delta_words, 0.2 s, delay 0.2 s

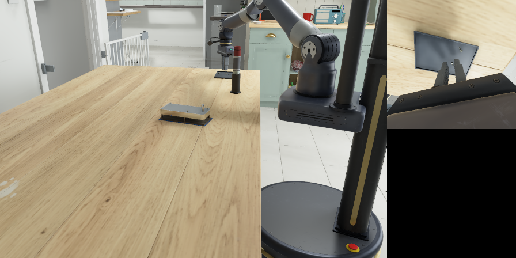R 171 390 1838, 0 100 -1, -35 1 94, 16. Base. Camera 429, 0 38 93, 100 0 0

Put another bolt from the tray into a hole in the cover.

R down 2 away 1 tipaway 1 B500500500
